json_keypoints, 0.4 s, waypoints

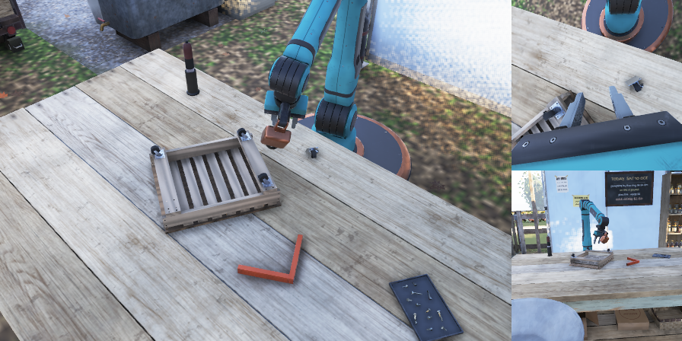R 465 86 117, -29 -29 -91, -57 82 -8, 45. Base. Camera 1260 757 889, -52 -52 -68, -69 72 -1
{"arm": {"points": [500.5, 121.2, 226.5, 484.1, 59.9, 119.6, 446.8, 112.8, 114.7]}, "base": [0.0, 0.0, 0.000]}

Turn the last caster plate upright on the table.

{"arm": {"points": [453.5, 212.7, 170.9, 443.9, 145.1, 67.0, 391.8, 183.8, 67.0]}, "base": [-0.1, -0.1, 0.000]}
